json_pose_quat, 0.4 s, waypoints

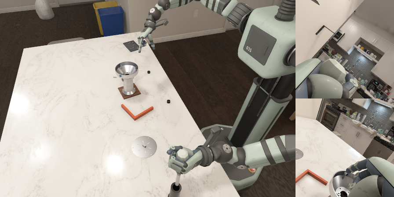R 525 -335 1029, 1 45 -89, 93 32 17, 61, tips 13 -11 103, 13 89 104, 5 37 63, -8 34 55. L 678 304 1071, 78 -60 15, -58 -80 -17, 0, tips 29 -48 89, 17 -31 65, 5 -30 64, -8 -27 61. Base. Camera 826 593 1613, -22 -68 -70, -95 32 -1
{"right": {"position": [0.525, -0.335, 1.029], "rotation": [0.127, -0.550, -0.802, -0.194], "gripper": 0.061, "thumb": [0.013, -0.011, 0.103], "index": [0.013, 0.089, 0.104], "middle": [0.005, 0.037, 0.063], "ring": [-0.008, 0.034, 0.055]}, "left": {"position": [0.678, 0.304, 1.071], "rotation": [0.183, 0.595, -0.262, 0.738], "gripper": 0.000, "thumb": [0.029, -0.048, 0.089], "index": [0.017, -0.031, 0.065], "middle": [0.005, -0.030, 0.064], "ring": [-0.008, -0.027, 0.061]}, "base": [0.000, 0.000, 0.000]}

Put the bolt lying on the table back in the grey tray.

{"right": {"rotation": [0.127, -0.550, -0.802, -0.195]}, "left": {"position": [0.678, 0.304, 1.080], "rotation": [0.181, 0.598, -0.266, 0.734], "thumb": [0.029, -0.060, 0.083], "index": [0.017, -0.037, 0.043], "middle": [0.005, -0.036, 0.041], "ring": [-0.008, -0.035, 0.039]}}
